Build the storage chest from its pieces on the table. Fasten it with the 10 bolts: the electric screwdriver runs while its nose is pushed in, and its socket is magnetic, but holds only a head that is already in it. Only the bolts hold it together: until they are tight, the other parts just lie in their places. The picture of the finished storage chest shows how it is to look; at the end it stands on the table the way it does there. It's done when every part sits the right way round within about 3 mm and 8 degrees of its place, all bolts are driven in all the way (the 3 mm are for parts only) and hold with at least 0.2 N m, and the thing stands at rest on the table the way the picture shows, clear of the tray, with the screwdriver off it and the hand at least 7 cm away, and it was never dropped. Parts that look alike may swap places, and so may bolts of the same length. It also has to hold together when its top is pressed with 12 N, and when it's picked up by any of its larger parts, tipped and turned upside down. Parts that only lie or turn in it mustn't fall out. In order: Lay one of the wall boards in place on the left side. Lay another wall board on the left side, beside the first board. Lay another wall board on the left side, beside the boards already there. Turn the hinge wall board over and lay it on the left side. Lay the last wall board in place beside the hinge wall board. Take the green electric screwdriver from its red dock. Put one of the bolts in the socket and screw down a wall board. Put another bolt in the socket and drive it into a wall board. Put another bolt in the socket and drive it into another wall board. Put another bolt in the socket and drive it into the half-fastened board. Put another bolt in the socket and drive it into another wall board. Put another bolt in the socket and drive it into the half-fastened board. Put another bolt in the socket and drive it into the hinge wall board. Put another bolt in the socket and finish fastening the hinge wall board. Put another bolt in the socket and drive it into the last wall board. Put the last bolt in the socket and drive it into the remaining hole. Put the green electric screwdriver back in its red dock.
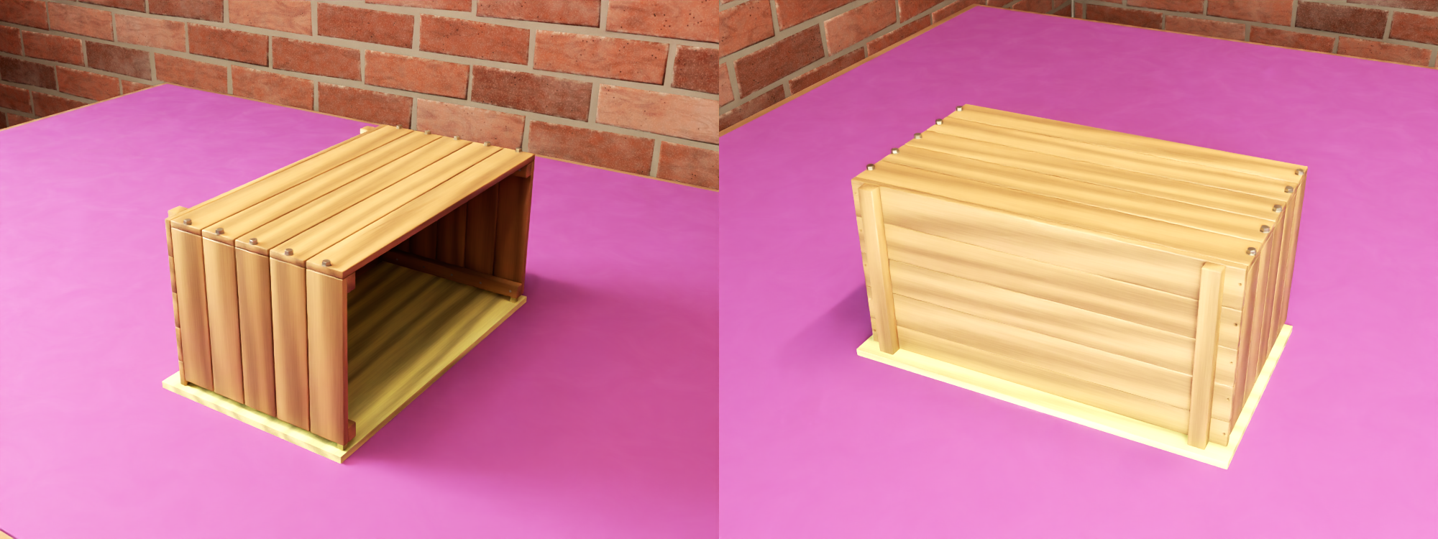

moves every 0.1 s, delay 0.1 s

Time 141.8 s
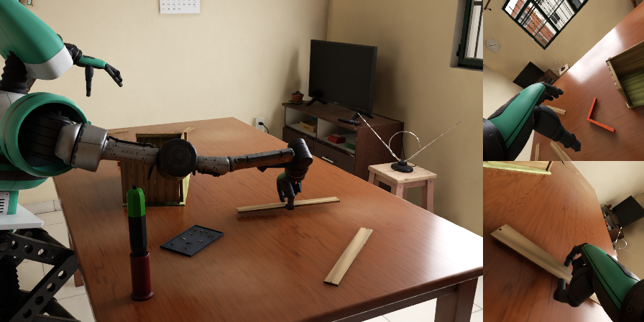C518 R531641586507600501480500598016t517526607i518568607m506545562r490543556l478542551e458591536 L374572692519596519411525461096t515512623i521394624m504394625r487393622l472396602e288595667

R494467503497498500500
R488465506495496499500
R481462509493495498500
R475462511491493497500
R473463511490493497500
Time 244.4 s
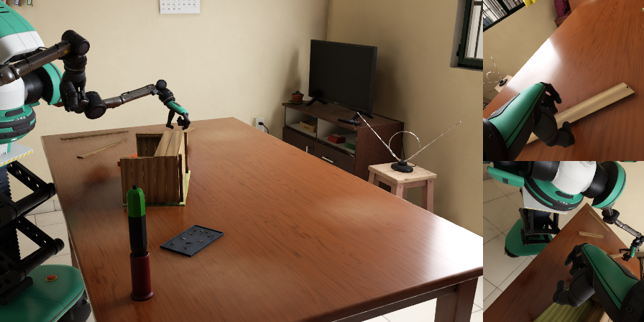C518 R369579617511598483446520582020t516522606i517572607m506543574r490541566l479539560e322556556 L424639803494598481405500530026t516482606i516425607m506456574r490460566l479461559e336604778

hold
hold
L500500500
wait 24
L500500500
L499506501500501500500
L498512502
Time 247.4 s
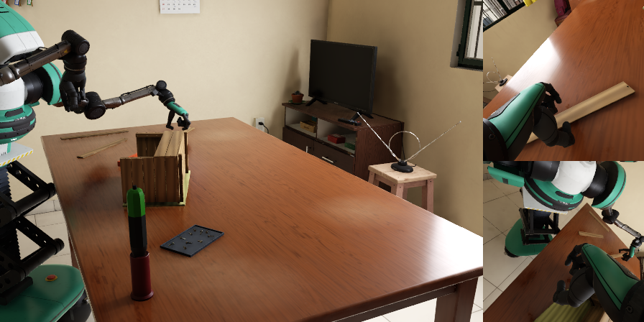C518 R369579617511598483446520582020t516522606i517572607m506543574r490541566l479539560e322556556 L424640803494598481405500530026t516482606i516425607m506456574r490460566l479461559e335605778

L499514502501501500500
L500512502
L500510501
L499508500
hold
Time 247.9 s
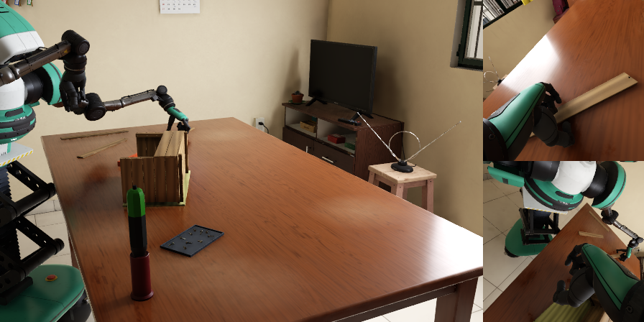C518 R369579617511598483446520582020t516522606i517572607m506543574r490541566l479539560e322556556 L424646804494598482405500531026t516482606i516425607m506456574r490460566l479461559e336606777

hold
L500501500
hold
hold
hold
hold
Lt499500500
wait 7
Lt500500501
hold
Lt500497500i500503500
Lt500498500i500502500
Lt500495499i501505499m500500498r500500498l500499499
Lt500492498i501507498m500500497r500500497l501500497
Lt500490498i501508497m500500497l501500497
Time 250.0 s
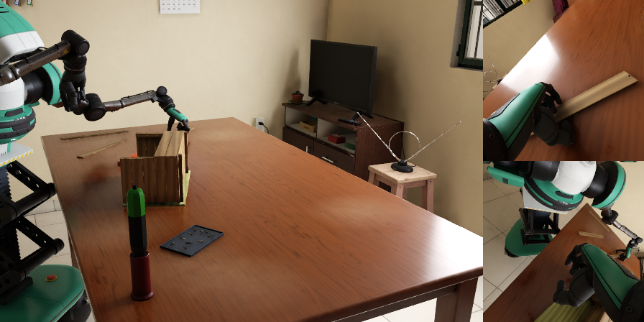C518 R369579617511598483446520582020t516522606i517572607m506543574r490541566l479539560e322556556 L424647804494598482405500531021t517479606i517429607m506456573r490460565l479461559e336606777

Li501507498m500500497r500500497l501500497
Lt501494499i501505499m500500497r500500497l500500498
Lt501493499i501506499m500500497r500500497l500500498
Lt501492498i501508498m500500497r500500497l500500498
Lt501491498i501509498m500500497r500500497l500499498
